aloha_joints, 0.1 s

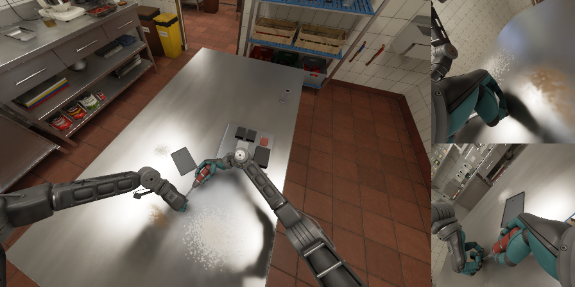R joints 27 11 -37 73 86 -72 17, 445 73 813, -73 61 -30, 68 63 -37, 27, tips 15 23 124, 24 64 125, 8 66 126, -10 43 56. L joints 77 56 -115 110 114 -48 -100, 341 162 760, 9 -10 -99, 66 75 -2, 0, tips 18 -40 106, 19 -52 108, 7 -44 69, -10 -41 61. Torso joints 327. Base. Head 0 58. Camera 228 0 1476, 52 0 -85, 0 -100 0
[1.336, 0.973, -2.004, 1.918, 1.997, -0.838, -1.750, 0.00, 0.018, -0.040, 0.106, 0.019, -0.052, 0.108, 0.007, -0.044, 0.069, -0.010, -0.041, 0.061, 0.477, 0.188, -0.654, 1.275, 1.494, -1.265, 0.293, 0.28, 0.015, 0.023, 0.124, 0.024, 0.064, 0.125, 0.008, 0.066, 0.126, -0.010, 0.043, 0.056, 0.327, 0.000, 0.000, 0.000, 0.001, 1.019]

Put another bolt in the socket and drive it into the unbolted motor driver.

[1.336, 0.973, -2.004, 1.917, 1.998, -0.839, -1.750, 0.00, 0.018, -0.041, 0.105, 0.019, -0.051, 0.107, 0.007, -0.044, 0.068, -0.010, -0.041, 0.061, 0.475, 0.185, -0.657, 1.275, 1.491, -1.261, 0.293, 0.13, 0.019, 0.053, 0.114, 0.022, 0.050, 0.120, 0.006, 0.049, 0.118, -0.010, 0.042, 0.056, 0.327, 0.000, 0.000, 0.000, 0.001, 1.020]
